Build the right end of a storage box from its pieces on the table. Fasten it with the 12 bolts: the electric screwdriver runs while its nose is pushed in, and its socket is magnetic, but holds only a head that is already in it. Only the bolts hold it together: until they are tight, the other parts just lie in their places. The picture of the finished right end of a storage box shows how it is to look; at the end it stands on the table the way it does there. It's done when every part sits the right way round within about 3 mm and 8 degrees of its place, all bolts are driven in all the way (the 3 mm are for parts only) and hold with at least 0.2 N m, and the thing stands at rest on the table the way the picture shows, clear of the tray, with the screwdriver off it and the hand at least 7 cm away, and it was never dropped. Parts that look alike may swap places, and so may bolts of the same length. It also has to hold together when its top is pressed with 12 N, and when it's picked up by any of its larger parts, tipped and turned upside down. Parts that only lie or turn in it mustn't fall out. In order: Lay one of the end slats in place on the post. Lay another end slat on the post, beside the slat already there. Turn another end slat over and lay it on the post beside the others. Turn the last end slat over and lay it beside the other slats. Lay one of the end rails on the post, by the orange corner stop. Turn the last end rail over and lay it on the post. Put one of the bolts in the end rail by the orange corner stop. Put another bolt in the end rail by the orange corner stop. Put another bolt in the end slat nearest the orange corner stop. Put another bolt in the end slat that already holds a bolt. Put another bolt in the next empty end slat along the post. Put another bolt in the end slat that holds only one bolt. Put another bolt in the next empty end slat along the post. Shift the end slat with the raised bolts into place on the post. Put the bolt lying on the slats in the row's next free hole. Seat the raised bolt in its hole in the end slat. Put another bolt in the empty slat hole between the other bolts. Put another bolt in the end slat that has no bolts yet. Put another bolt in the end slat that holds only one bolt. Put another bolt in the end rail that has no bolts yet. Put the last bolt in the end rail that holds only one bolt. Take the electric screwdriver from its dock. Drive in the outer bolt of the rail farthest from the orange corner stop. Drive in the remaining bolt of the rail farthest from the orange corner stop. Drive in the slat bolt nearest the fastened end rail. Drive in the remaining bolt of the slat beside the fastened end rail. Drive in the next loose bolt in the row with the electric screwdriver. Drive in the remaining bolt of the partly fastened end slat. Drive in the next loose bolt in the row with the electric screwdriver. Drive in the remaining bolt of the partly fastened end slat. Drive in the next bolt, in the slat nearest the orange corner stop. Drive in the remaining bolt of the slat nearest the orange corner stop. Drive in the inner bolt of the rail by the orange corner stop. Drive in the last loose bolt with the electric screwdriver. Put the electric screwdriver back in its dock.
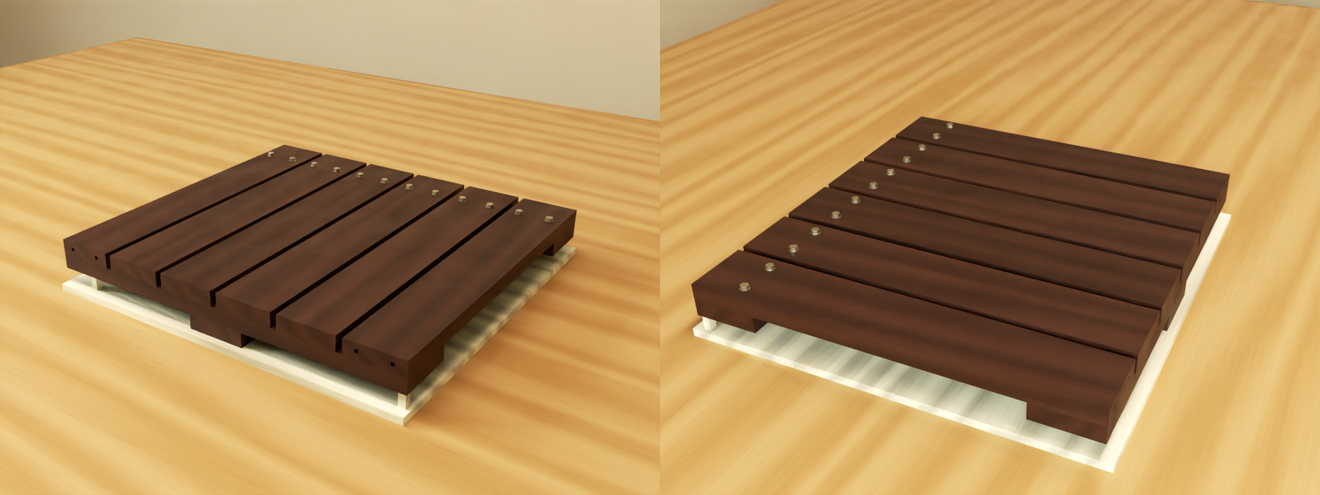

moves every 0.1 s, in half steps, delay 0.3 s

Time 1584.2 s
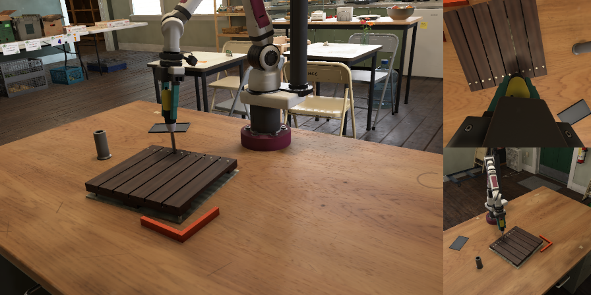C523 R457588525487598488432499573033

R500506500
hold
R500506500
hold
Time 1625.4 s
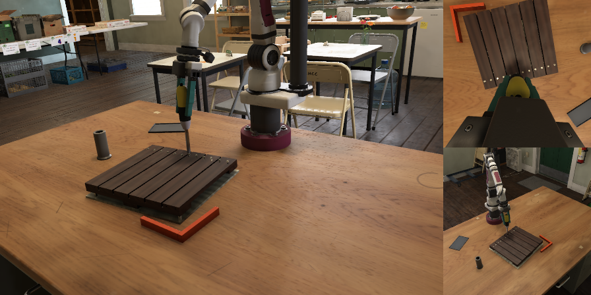C523 R468584518483597485432500573033

R500508500
R500506500
hold
R503504499
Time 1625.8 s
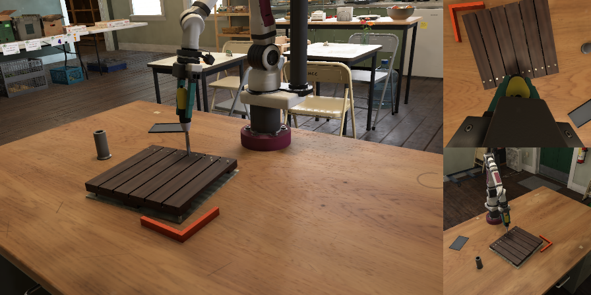C523 R468585518483597485432500573033

hold
hold
R500504500
hold
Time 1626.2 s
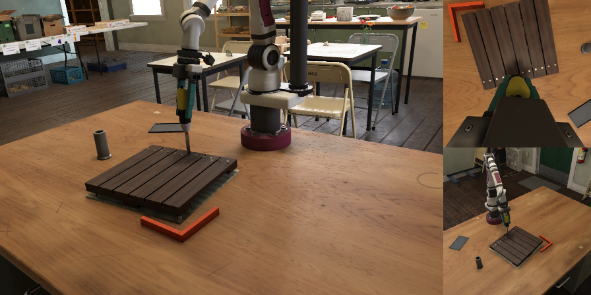C523 R468586518482597485432499573033

hold
hold
hold
hold
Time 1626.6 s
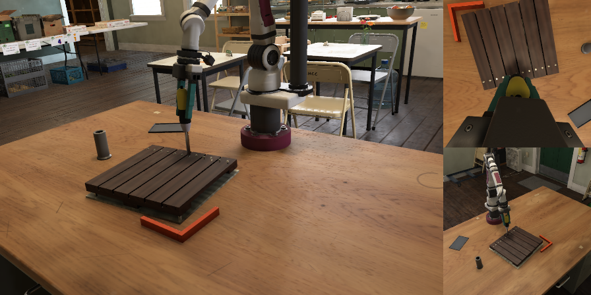C523 R468586518483597485432499573033

R501504498
R501506498
hold
hold
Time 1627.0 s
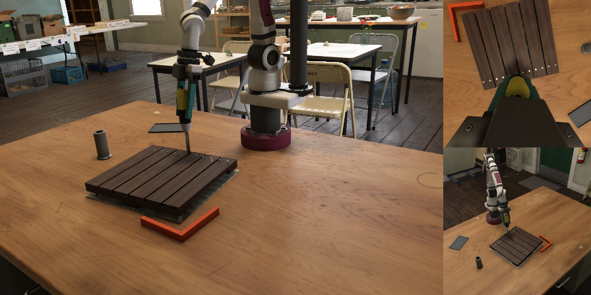C523 R468586518483597485432499573033

hold
R500506500
hold
hold
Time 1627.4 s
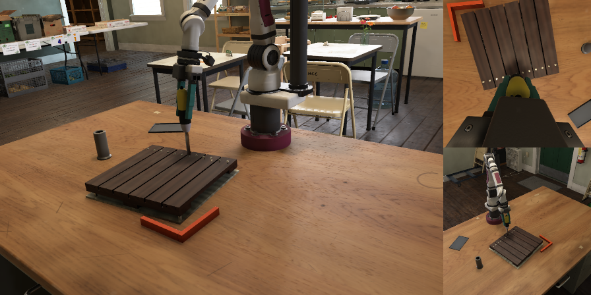C523 R468586518483597485432499573033

hold
R501506498
hold
R500506500
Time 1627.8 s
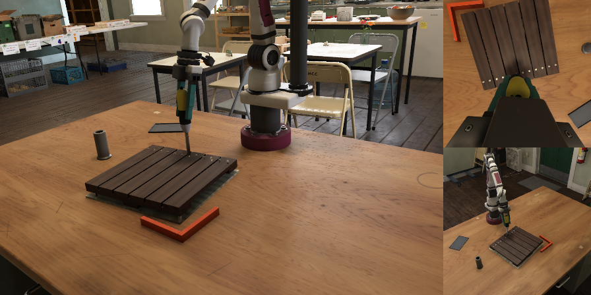C523 R468586518483597485432500573033

R500506500
hold
R501506498
hold
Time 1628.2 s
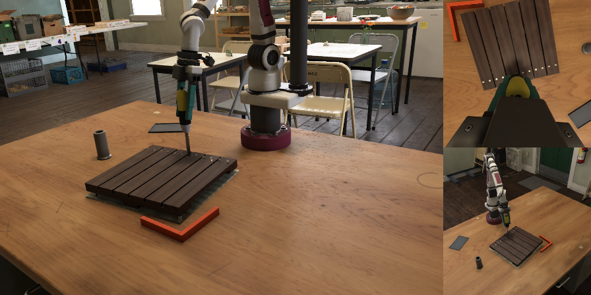C523 R468587518483597485432500573033

R503508499
hold
R500506500
hold
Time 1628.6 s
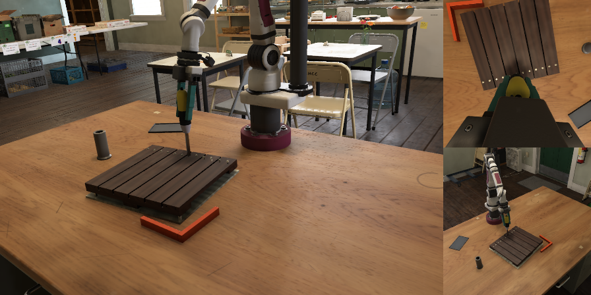C523 R468587518483597485432499573033

hold
hold
R501506498
hold
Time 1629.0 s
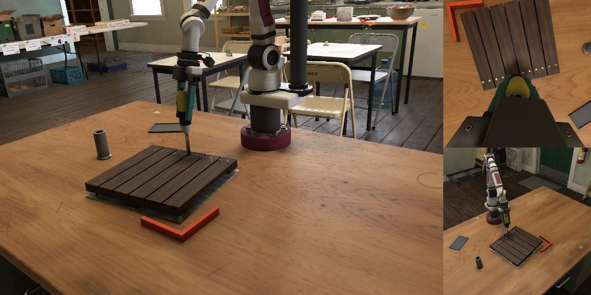C523 R468587518483597485432500573033

R501508498
hold
hold
R500506500
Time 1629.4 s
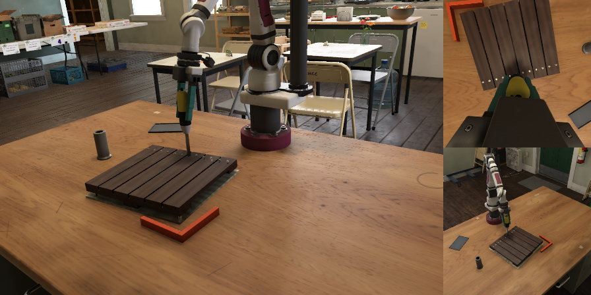C523 R468587518483597485432499573033

hold
hold
R501506498500500500500
hold
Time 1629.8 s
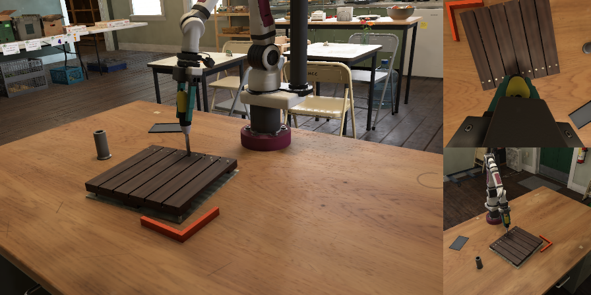C523 R468588518483597485432499573033

hold
R502506501
R500508500
hold
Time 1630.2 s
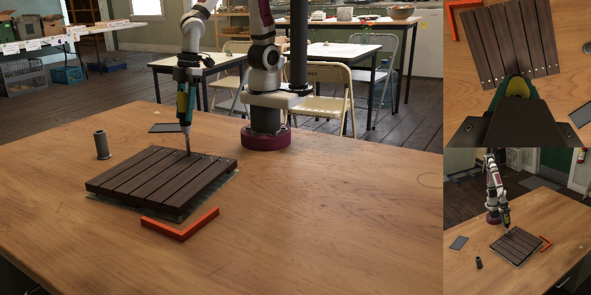C523 R468588518483597485432499573033

hold
hold
hold
hold
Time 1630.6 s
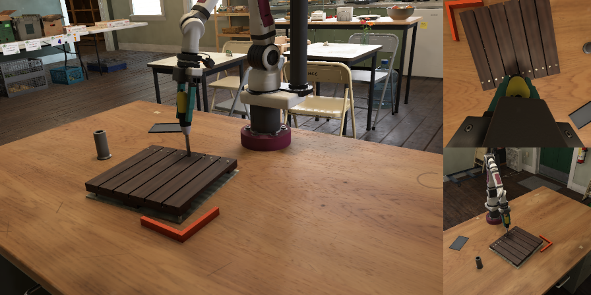C523 R468588518483597485432499573033

hold
hold
hold
hold
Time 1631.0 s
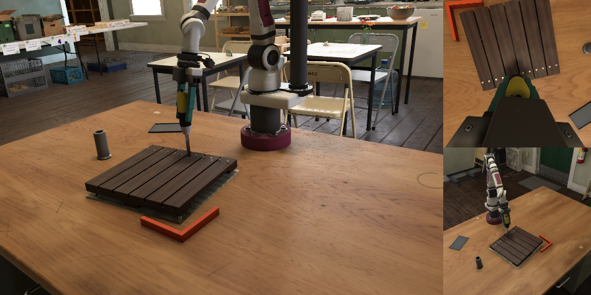C523 R468588518483597485432499573033

R502502501
R502496501
R502486501
R502478501
R509474496
R519478486
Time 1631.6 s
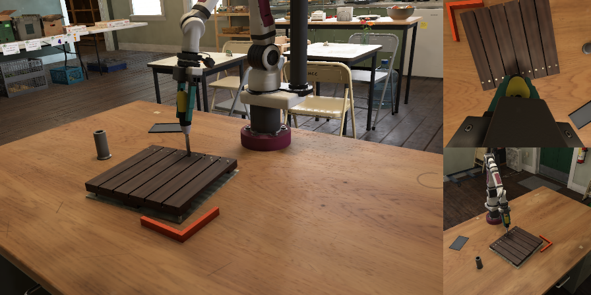C523 R468587518483597485432499573033

R526488482
R527494485
R519496490
R510498494
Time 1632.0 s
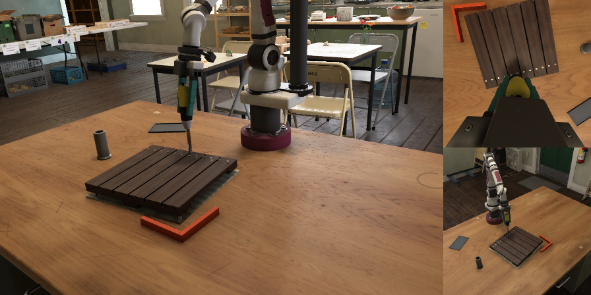C523 R471583517483597485432499574032

hold
R500498500
hold
hold
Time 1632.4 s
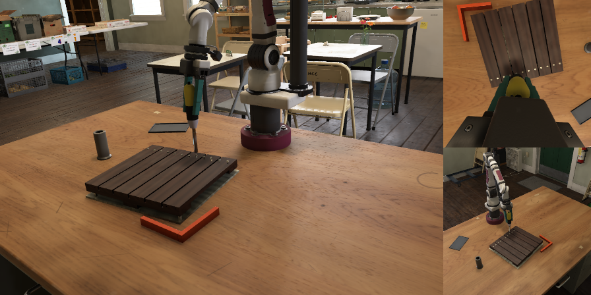C523 R474582515483597485432499573033

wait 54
R499502502
R497506501
R497508501
R498506499
R500504500
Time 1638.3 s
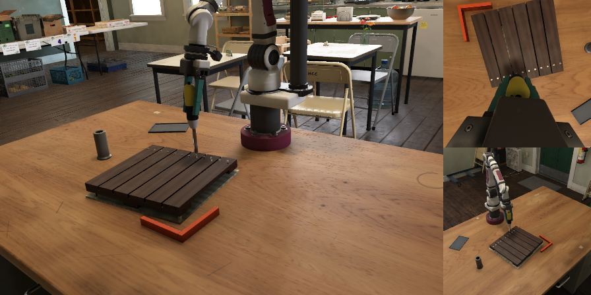C523 R474583515483597485432500573033

R500504500
R500506500
R500508500
R500510500
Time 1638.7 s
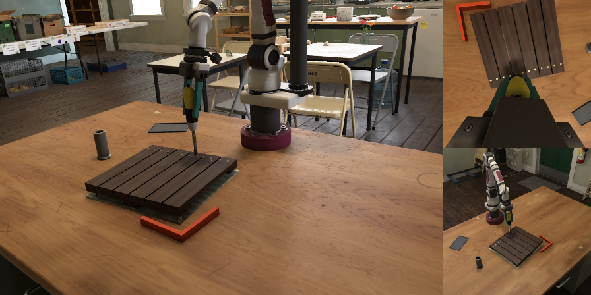C523 R474584515483597485432500573033

R500510500
hold
hold
R503506499
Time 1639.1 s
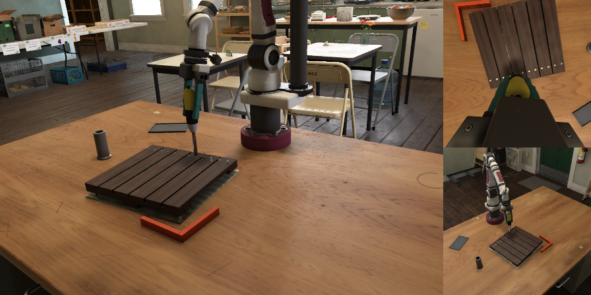C523 R474585515483597485432499573033

hold
hold
hold
hold
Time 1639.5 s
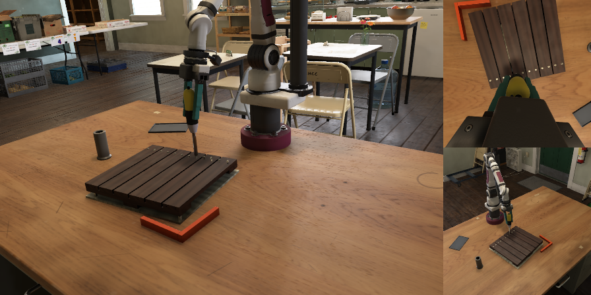C523 R474586515483597485432500573033

hold
hold
hold
R500506500
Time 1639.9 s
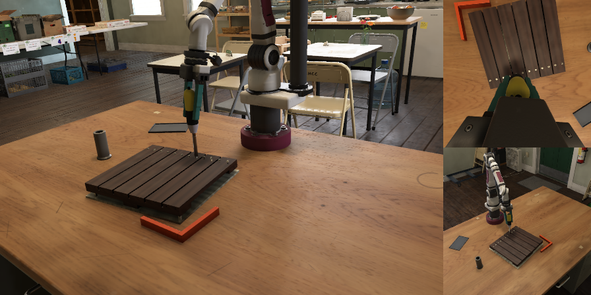C523 R474586515483597485432500573033

hold
R500506500
hold
R500506500
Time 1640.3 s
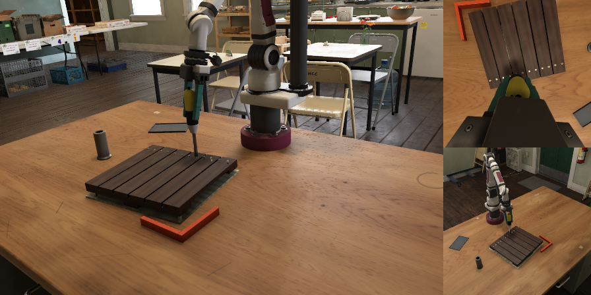C523 R474586515483597485432500573033

hold
hold
R500506500
hold
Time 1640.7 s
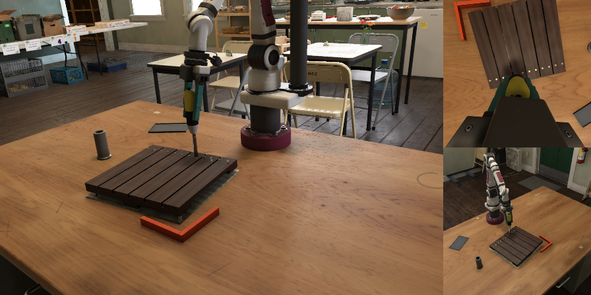C523 R474586515483597485432500573033

hold
hold
R500506500
hold
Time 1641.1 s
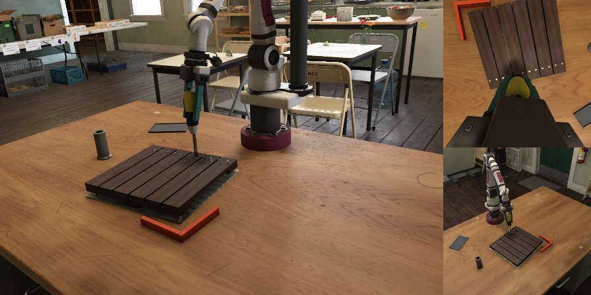C523 R474587515483597485432499573033

hold
R499506502
hold
hold
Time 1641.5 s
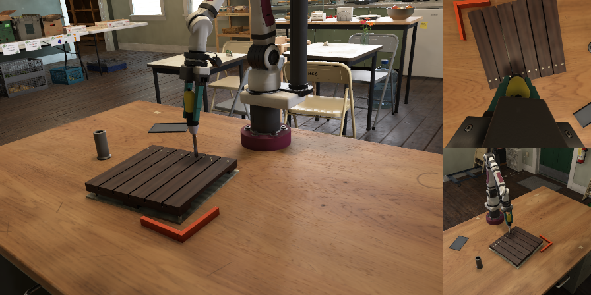C523 R474587515483597485432499573033

R500506500
hold
R500506500
hold
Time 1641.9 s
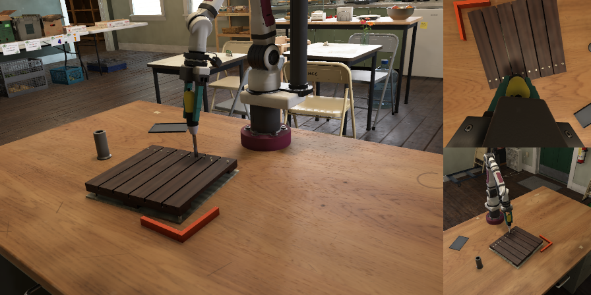C523 R474587515483597485432500573033

R500506500
hold
hold
hold
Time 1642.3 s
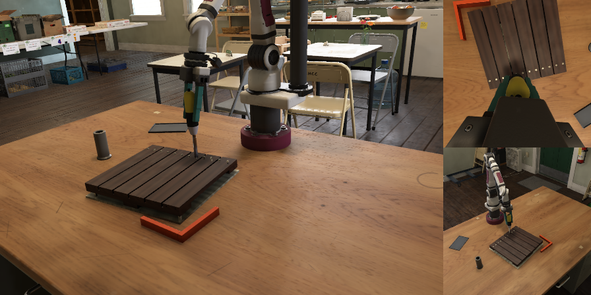C523 R474587515483597485432500573033

R500506500
hold
hold
R500506500
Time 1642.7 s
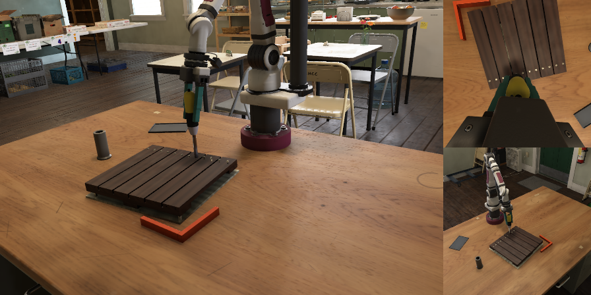C523 R474587515483597485432500573033

hold
R500508500
hold
hold
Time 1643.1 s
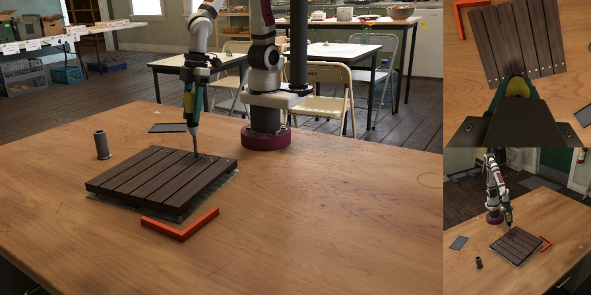C523 R474588515483597485432500573033

R499506502
hold
R499506502
hold
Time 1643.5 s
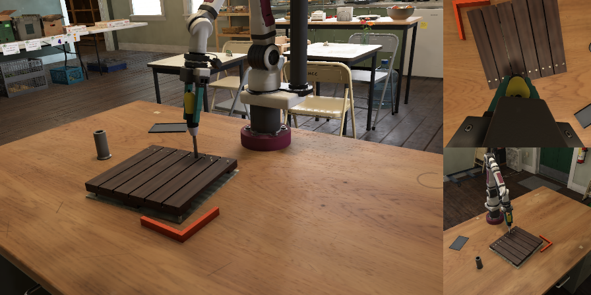C523 R474588515483597485432500573033

hold
hold
hold
hold
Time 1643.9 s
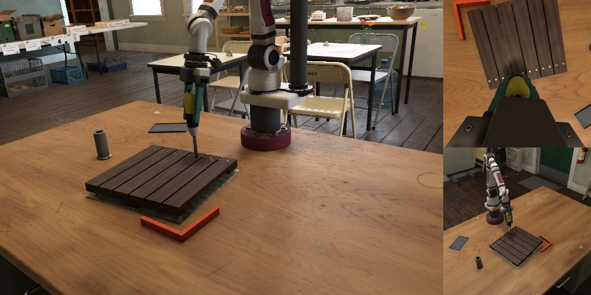C523 R474588515483597485432500573033

hold
R500500500
R500492500
R502482501
R504476500
R516476493
R526484487499500502500
R528492486
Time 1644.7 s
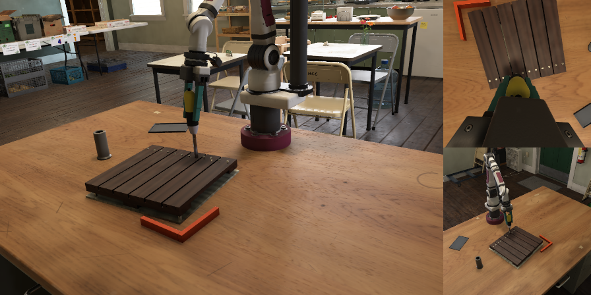C523 R474586515483597485432500573033

R523496488
R514498492
hold
hold
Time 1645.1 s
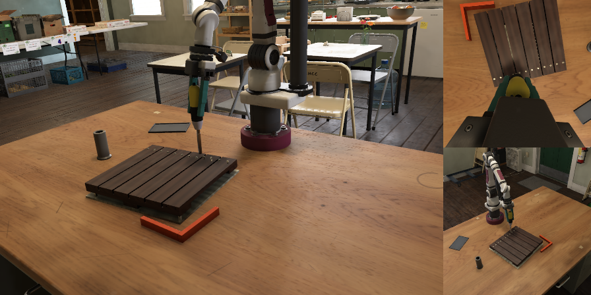C523 R479583513482597485432499574033

hold
hold
hold
hold
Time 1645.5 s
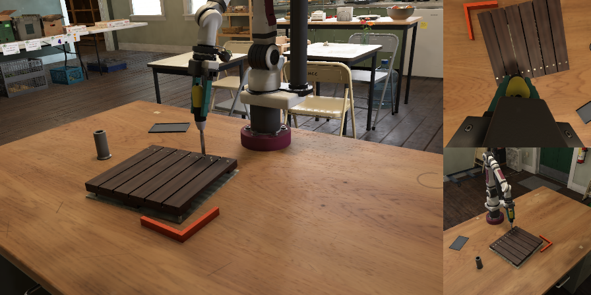C523 R480583512482597485432499573033

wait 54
R502500501
R500504500
R500508500
R500508500
R500506500
R501506498
R500506500
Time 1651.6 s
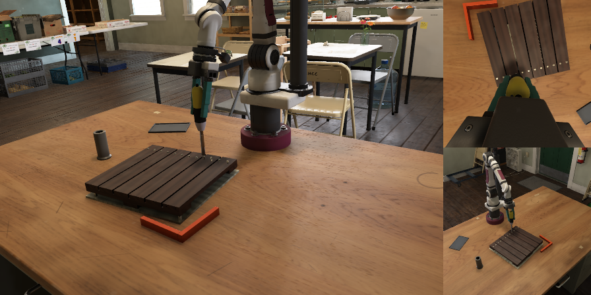C523 R480584512482597485432499573033

R500508500
R500508500
R500508500
hold
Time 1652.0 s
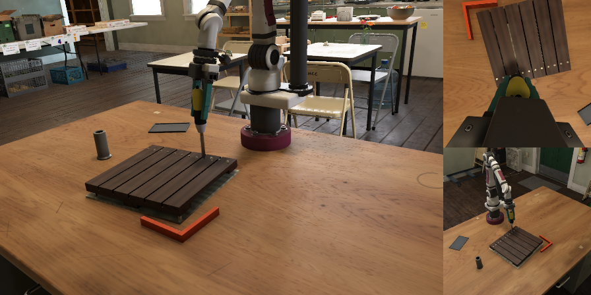C523 R480585512482597484432499573033

hold
R500504500
hold
hold
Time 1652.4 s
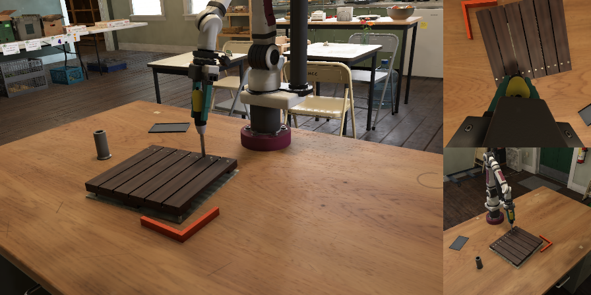C523 R480586512482597485432499574033

hold
hold
R500504500
hold
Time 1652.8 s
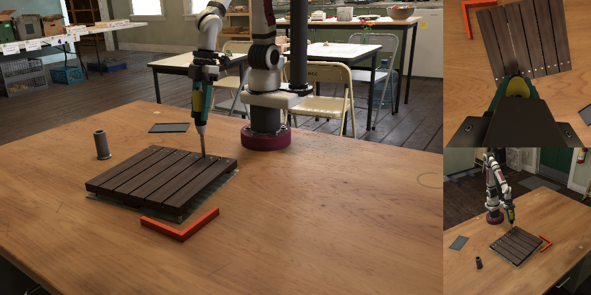C523 R480586512482597485432499574033

R500506500
hold
R500506500
hold
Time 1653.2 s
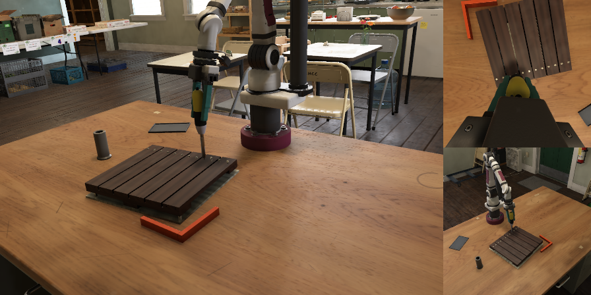C523 R480586512482597485432499573033

hold
hold
R500506500
hold
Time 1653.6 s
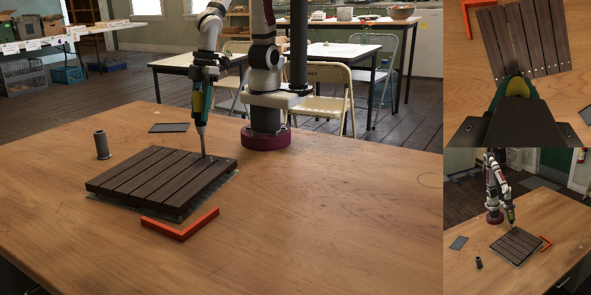C523 R480586512482597485432499573033

hold
R500506500
hold
hold
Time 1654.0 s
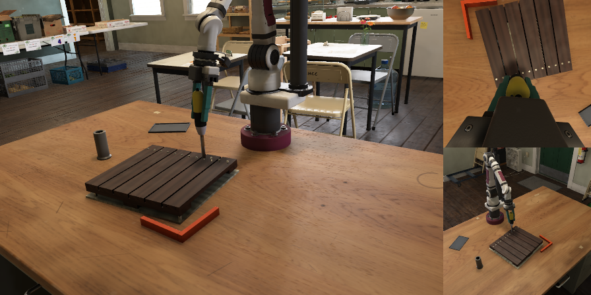C523 R480586512482597485432499573033

hold
hold
R500506500
hold
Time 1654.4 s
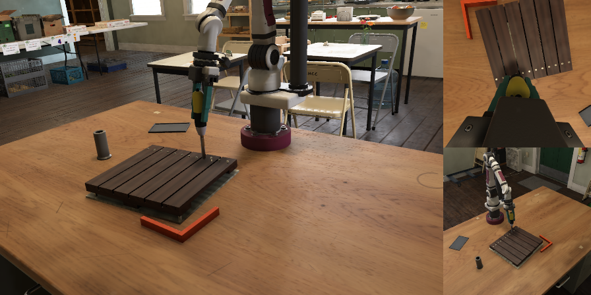C523 R480587512482597485432499573033

R500506500
hold
R500506500
hold
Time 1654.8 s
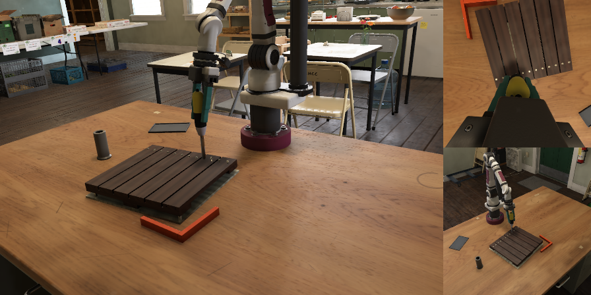C523 R480587512482597485432499573033

R500506500
hold
R500506500
hold
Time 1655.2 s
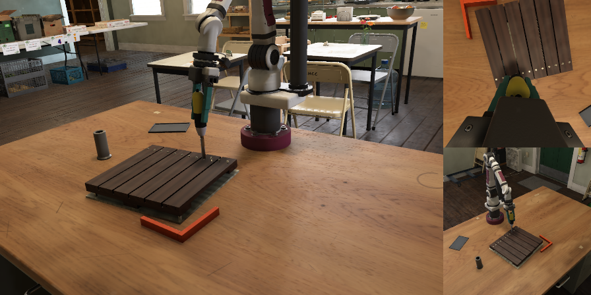C523 R480587512482597485432499573033

R500508500
hold
hold
hold
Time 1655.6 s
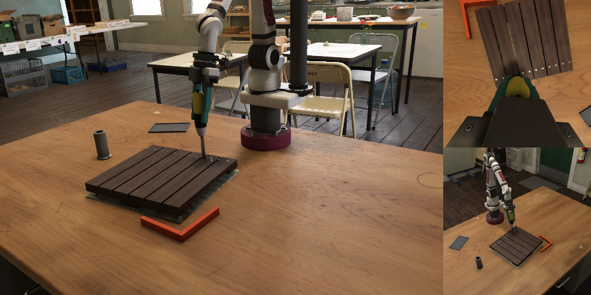C523 R480587512482597485432499573033

hold
R502506501
R502508501
hold
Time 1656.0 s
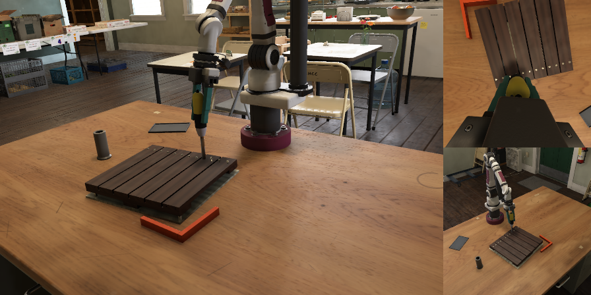C523 R480588512482597485432499573032

hold
hold
R500506500
hold
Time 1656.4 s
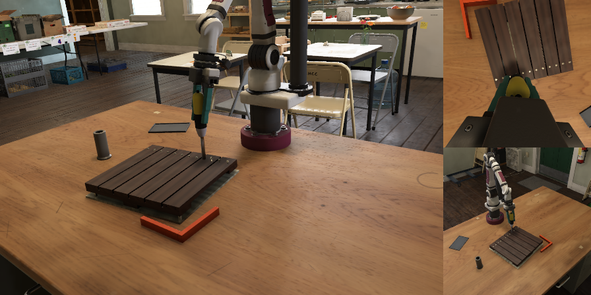C523 R480588512482597485432499573033

hold
R500508500
hold
hold
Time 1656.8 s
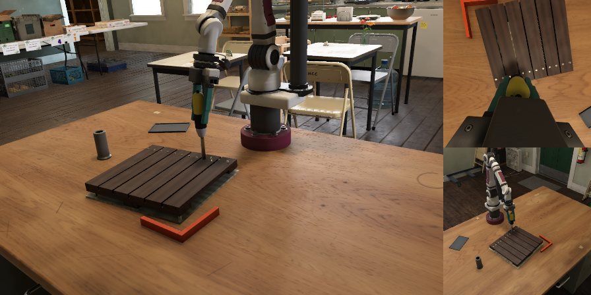C523 R480588512482597485432499573033

hold
hold
hold
R500506500
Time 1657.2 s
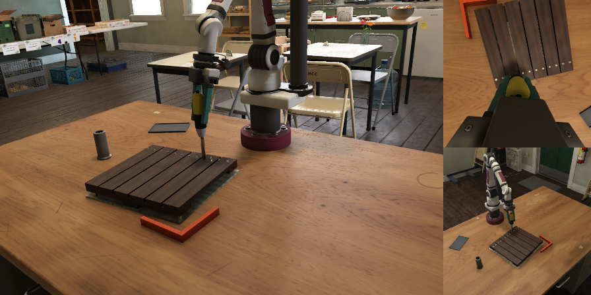C523 R480588512482597485432499573033

R500500500
R500492500
R502484501
R504478500
